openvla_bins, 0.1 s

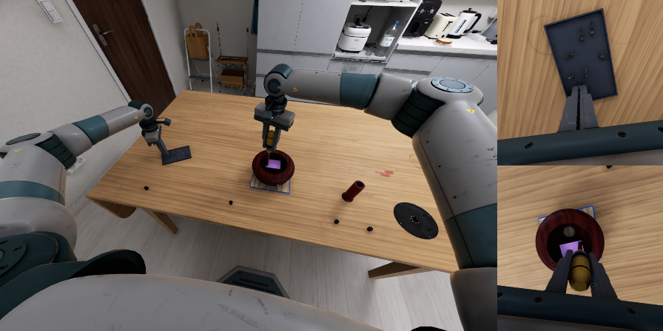R 85 -79 671, 0 63 78, -85 -41 33, 29. L -441 -65 881, 0 63 78, 25 75 -61, 2. Base. Camera 1423, 0 -63 -78

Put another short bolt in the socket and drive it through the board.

127 128 128 128 128 128 39 128 128 128 128 128 128 0 128 128 128
